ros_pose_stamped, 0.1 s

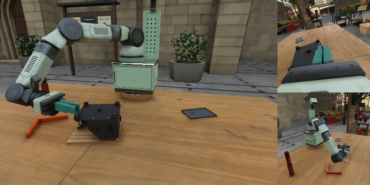R 525 -94 135, 3 99 -13, 100 -3 -1, 8. Camera 934 229 353, -92 -21 -32, -22 97 0
pose: {position: {x: 0.5253, y: -0.0943, z: 0.1348}, orientation: {x: -0.542, y: -0.520, z: -0.470, w: 0.464}}
gripper: {position: 0.0082}

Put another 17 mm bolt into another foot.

pose: {position: {x: 0.5253, y: -0.0943, z: 0.1318}, orientation: {x: -0.542, y: -0.520, z: -0.469, w: 0.464}}
gripper: {position: 0.0000}
